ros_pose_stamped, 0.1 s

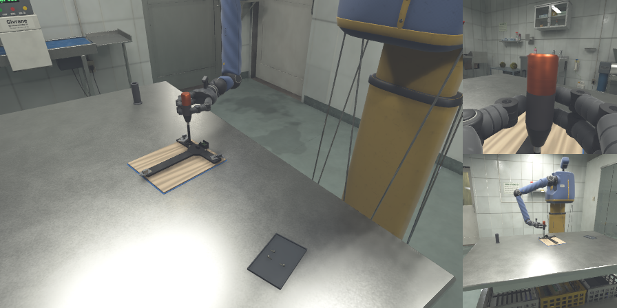R 579 -473 173, 86 51 0, 51 -86 -1, 27, tips 0 -25 176, 15 24 178, -15 24 178. Base. Camera 1064 524 669, -48 -69 -54, -82 57 0
pose: {position: {x: 0.5791, y: -0.4733, z: 0.1725}, orientation: {x: -0.683, y: -0.183, z: -0.681, w: 0.191}}
gripper: {position: 0.0273}
thumb: {thumb_x: 0.0000, thumb_y: -0.0255, thumb_z: 0.1762}
index: {index_x: 0.0152, index_y: 0.0242, index_z: 0.1777}
middle: {middle_x: -0.0152, middle_y: 0.0244, middle_z: 0.1777}
base: {forward: 0.0000, left: 0.0000, turn_left: 0.000}

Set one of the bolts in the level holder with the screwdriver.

pose: {position: {x: 0.5786, y: -0.4731, z: 0.1727}, orientation: {x: -0.683, y: -0.183, z: -0.681, w: 0.190}}
gripper: {position: 0.0125}
thumb: {thumb_x: 0.0000, thumb_y: -0.0055, thumb_z: 0.1682}
index: {index_x: 0.0152, index_y: 0.0075, index_z: 0.1719}
middle: {middle_x: -0.0152, middle_y: 0.0087, middle_z: 0.1720}
